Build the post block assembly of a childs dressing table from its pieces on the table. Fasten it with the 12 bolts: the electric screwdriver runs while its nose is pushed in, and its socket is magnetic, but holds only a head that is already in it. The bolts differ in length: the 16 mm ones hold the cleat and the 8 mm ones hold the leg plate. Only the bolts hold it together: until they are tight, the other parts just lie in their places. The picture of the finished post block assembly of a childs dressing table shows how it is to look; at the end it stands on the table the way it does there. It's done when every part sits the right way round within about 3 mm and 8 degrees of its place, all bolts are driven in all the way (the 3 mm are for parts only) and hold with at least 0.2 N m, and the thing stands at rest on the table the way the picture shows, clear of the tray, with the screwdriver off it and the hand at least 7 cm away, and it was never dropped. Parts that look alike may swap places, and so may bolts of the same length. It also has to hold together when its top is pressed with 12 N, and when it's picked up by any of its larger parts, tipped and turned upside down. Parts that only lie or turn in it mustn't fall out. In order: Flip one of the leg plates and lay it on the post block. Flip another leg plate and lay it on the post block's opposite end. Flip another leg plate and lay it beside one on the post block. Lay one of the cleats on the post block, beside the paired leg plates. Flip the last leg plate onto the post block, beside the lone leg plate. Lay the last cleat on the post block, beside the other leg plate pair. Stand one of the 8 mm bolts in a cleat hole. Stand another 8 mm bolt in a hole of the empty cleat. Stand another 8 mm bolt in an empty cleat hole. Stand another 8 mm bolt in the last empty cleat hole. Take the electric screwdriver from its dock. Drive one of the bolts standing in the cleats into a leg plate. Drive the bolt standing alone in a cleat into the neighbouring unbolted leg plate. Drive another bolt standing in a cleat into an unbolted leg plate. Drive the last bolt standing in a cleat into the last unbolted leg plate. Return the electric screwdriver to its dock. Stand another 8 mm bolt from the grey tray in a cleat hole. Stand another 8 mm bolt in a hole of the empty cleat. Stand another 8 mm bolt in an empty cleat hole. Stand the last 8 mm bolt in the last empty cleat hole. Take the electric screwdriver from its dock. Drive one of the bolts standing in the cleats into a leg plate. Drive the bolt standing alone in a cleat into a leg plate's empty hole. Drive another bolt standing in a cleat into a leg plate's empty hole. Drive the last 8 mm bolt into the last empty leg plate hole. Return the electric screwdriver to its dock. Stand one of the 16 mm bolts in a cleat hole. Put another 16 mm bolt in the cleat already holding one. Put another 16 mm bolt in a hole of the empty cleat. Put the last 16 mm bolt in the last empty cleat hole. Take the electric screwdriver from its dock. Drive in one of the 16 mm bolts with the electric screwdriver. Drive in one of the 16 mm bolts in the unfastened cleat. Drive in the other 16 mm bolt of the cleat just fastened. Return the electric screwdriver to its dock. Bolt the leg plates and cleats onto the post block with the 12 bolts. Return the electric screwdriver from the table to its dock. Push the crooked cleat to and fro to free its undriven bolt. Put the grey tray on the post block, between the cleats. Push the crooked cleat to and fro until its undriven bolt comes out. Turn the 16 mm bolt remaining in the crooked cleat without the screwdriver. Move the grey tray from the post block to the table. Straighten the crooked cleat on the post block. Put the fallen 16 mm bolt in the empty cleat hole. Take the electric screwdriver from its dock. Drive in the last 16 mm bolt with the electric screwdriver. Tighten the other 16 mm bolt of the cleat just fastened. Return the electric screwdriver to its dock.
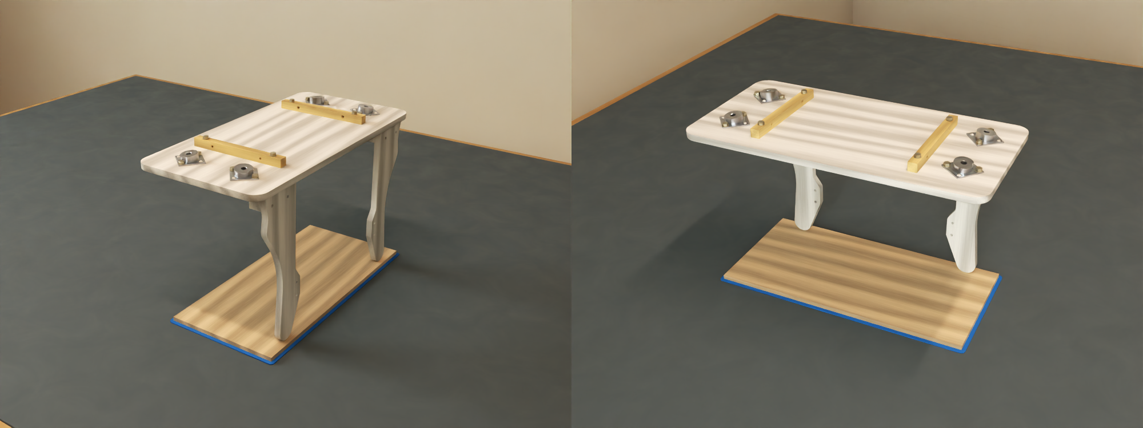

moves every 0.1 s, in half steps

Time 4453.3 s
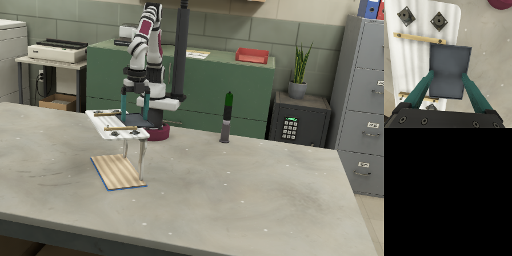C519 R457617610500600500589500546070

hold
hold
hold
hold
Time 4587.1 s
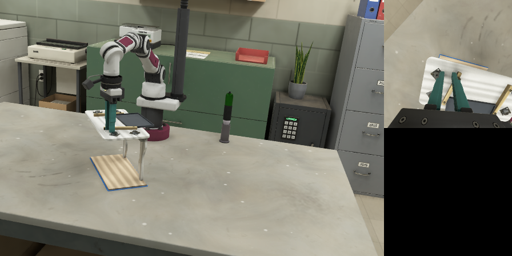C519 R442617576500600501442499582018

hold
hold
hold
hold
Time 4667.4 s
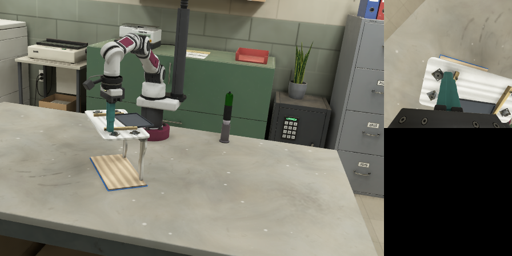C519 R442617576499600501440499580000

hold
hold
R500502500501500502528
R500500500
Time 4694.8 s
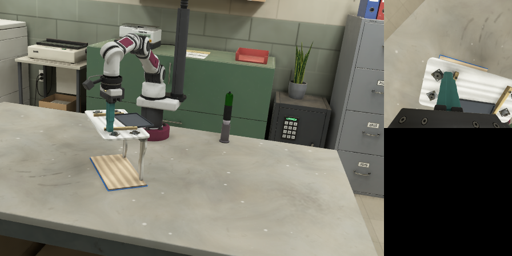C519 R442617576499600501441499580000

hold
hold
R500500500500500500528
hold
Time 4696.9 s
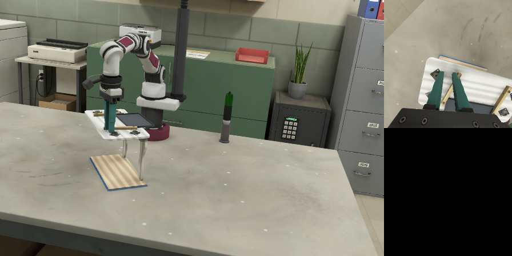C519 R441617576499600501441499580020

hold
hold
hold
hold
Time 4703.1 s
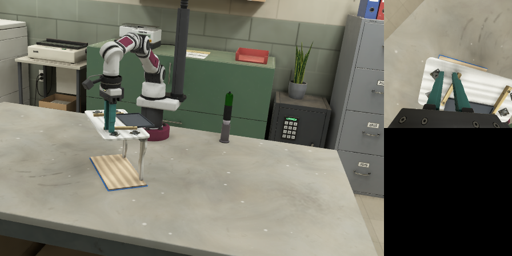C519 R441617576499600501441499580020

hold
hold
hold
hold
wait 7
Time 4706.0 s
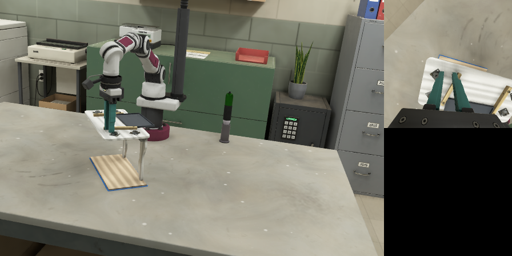C519 R441617576499600501440499580016

hold
hold
hold
R502496499
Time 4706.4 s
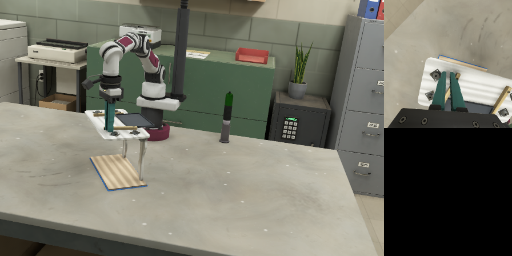C519 R441617576500600501441499580008

R503486500
R501480502
R498478501
R500484500500512500500
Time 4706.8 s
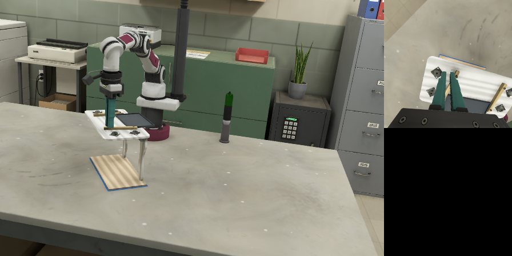C519 R441613576499600501441499581008

R500492500500530500500
R505498496500530500500
R513498490500516500540
R514500492500504500540
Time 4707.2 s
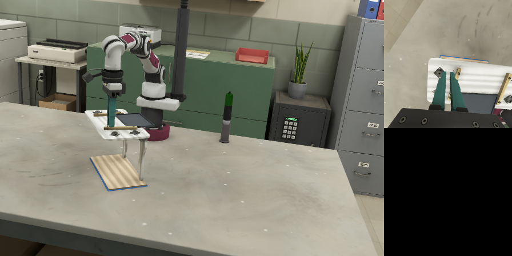C519 R443612575499600501455499589011

R508500497500500500540
R502500499500500500540
R500500500500500500540
R500500500500500500533
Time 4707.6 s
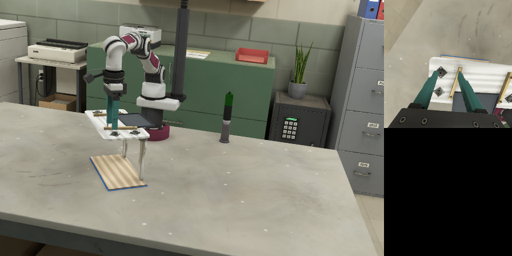C519 R443612575499600501455499589049

hold
hold
hold
R500506500
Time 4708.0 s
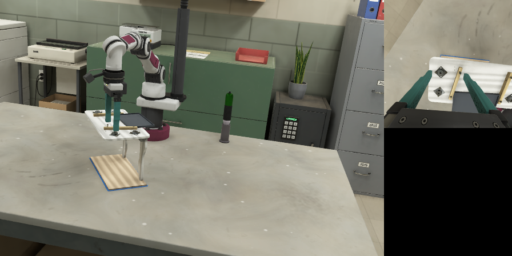C519 R444612575499600501455499589080

R499514498
R499520498
R500520500
R500516500
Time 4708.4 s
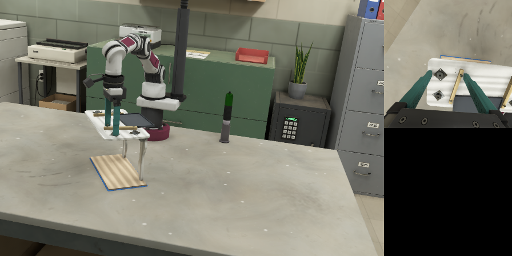C519 R443616575499600501455499589080

R502510499
R502506499
hold
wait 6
R500502500500500500492
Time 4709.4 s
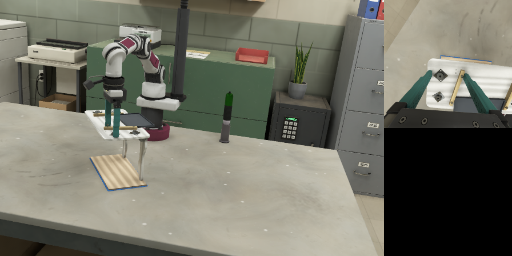C519 R444618575499600501455499589080

hold
R500500500
hold
R498500501500500500483
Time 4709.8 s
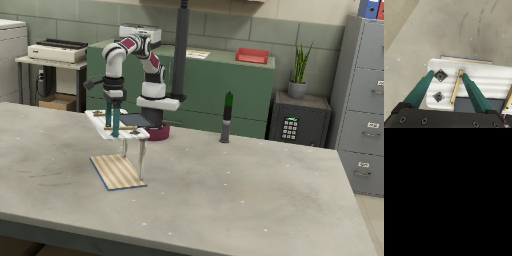C519 R444618575499600501455499589072

R500500500
hold
R498502501
R500502500
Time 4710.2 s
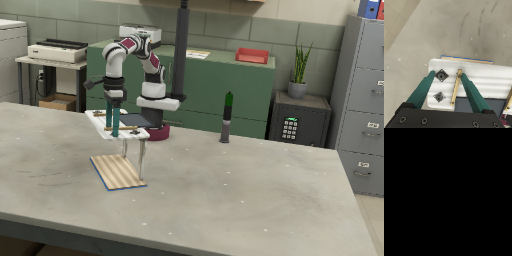C519 R444618574500600500455500589065

R500500500
hold
R500500497
hold
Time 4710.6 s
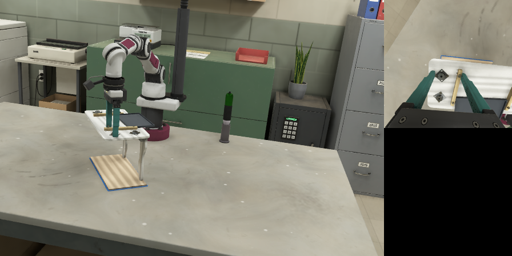C519 R444618574500600501456499590065

hold
hold
hold
hold
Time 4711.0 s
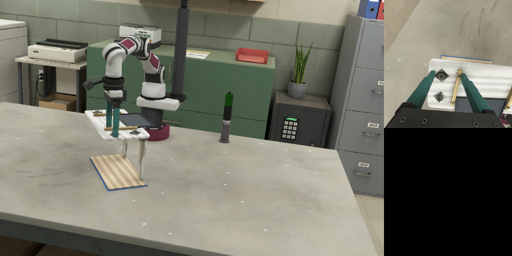C519 R444618574500600501456499590065

hold
hold
hold
hold
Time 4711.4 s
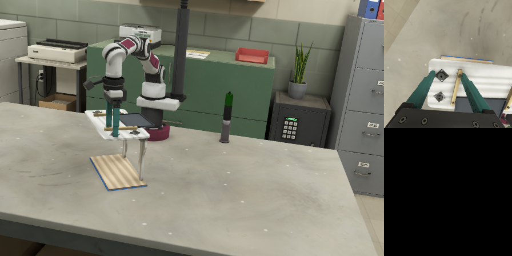C519 R444618574500600501456499590065

R500500497501498502514
R500500497501498502511
hold
R500502500
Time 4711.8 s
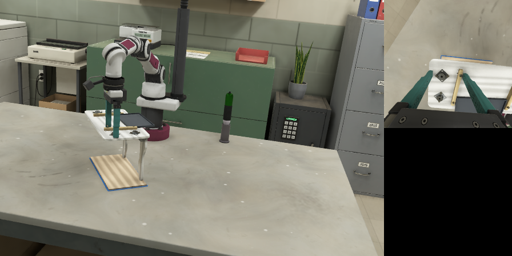C519 R444618574500600501455499589076

hold
R500492500
R500482500
R500476500
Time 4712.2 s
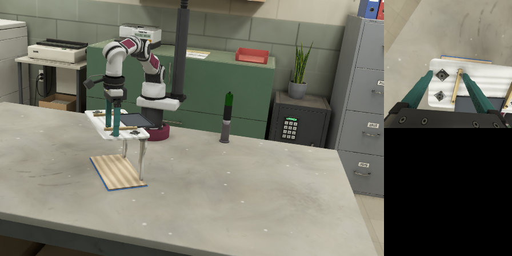C519 R444616574499600501455499589076

R500478500500502500500
R500484500500532500500
R500494500500576500484
R500500500500604500500
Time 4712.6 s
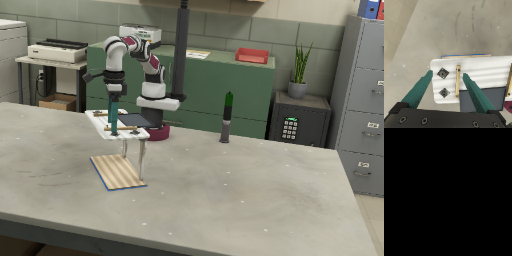C519 R444613574499600501470499595076

R500500500500612500500
R501500502500612500500
R501500502500610500500
R508500521500586500500
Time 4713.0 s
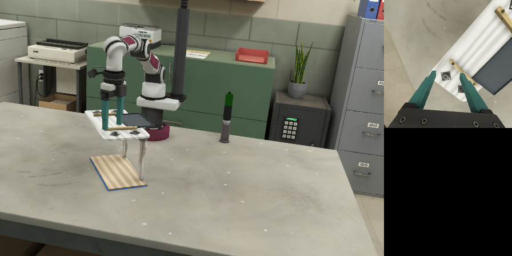C519 R444613574500600501548500588060

R520500550500550500500
R530500575500528500500
R535498584500522500500
R536498585502522499500
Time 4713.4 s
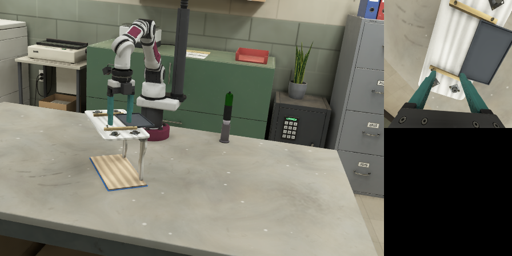C519 R449613587500600499577501563060

R534500587503522500500
R534500587503520500500
R537500590504520499500
R530500570503516498500
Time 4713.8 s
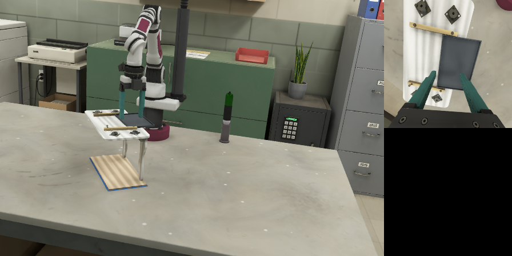C519 R456613606499600499586501550060

R515500534
R503504508503502500500
R498512501
R498516501
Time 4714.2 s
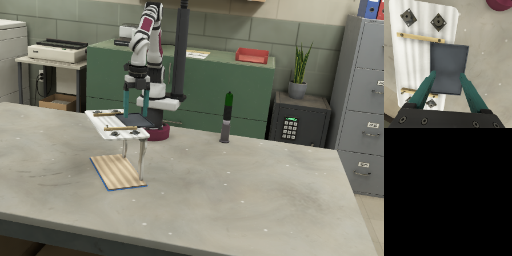C519 R458614610499600500588501547060

R497514500502500499500
R497512500
R499510498
R500506500
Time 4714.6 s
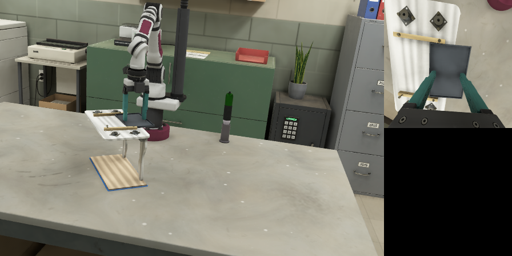C519 R458617610500600501588500547060

hold
hold
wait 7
R498500501
R498500501500500500520
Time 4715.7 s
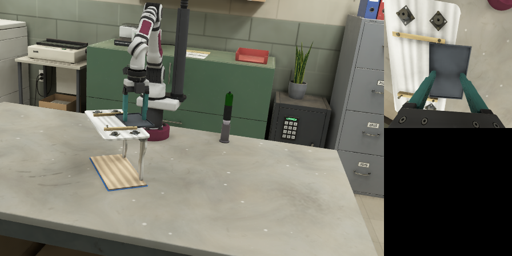C519 R458617610500600501588500547060

hold
hold
hold
hold
hold
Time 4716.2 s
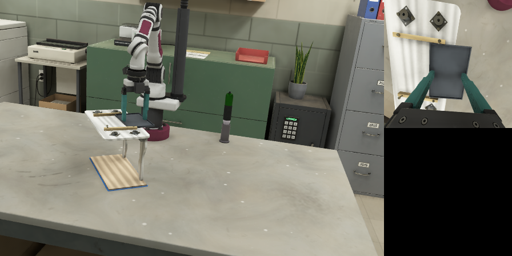C519 R457617610500600501588500547069

hold
hold
hold
hold
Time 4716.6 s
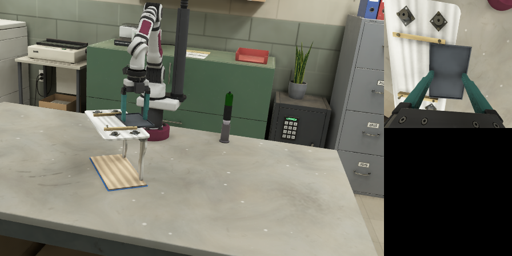C519 R457617610500600501588500547070

hold
hold
hold
hold
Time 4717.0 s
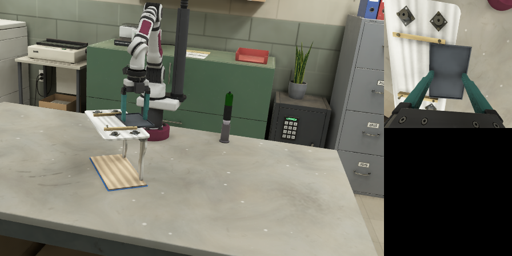C519 R457617610500600501588500547070

hold
hold
hold
hold
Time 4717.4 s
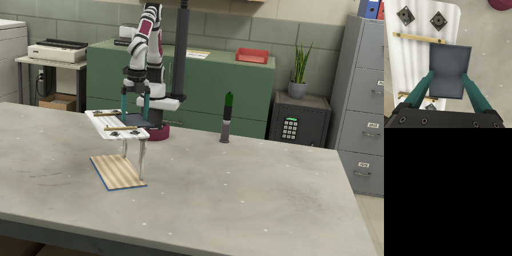C519 R457617610500600501588500547070

hold
hold
hold
hold
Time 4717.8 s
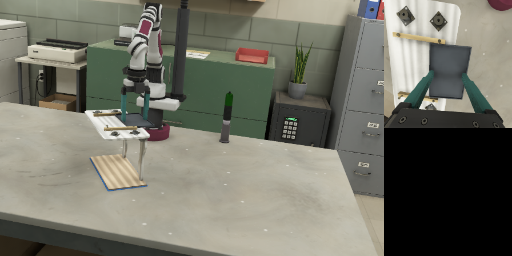C519 R457617610500600501588500547070

hold
hold
hold
hold
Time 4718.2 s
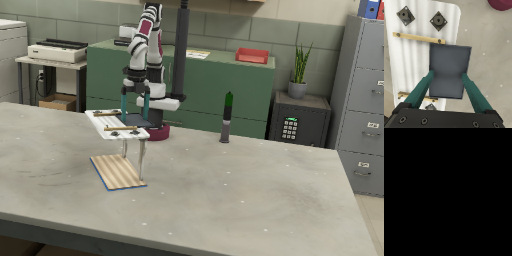C519 R457617610500600501588500547070

hold
hold
hold
hold
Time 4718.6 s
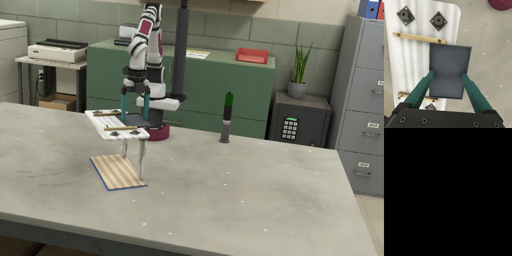C519 R457617610500600501588500547070

hold
hold
hold
hold
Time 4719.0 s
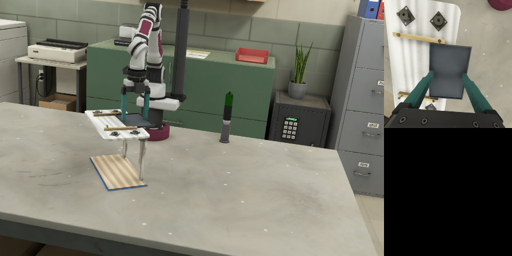C519 R457617610500600501588500547070

hold
hold
hold
hold
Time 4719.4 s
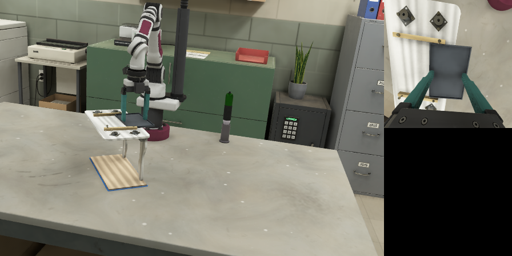C519 R457617610500600501588500547070

hold
hold
hold
hold
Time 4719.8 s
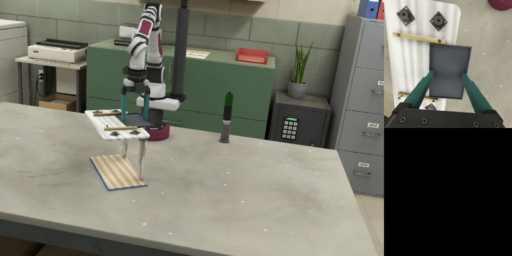C519 R457617610500600501588500547070

hold
hold
hold
hold
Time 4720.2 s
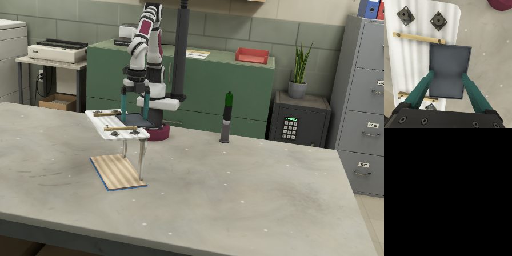C519 R457617610500600501588500547070

hold
hold
hold
hold
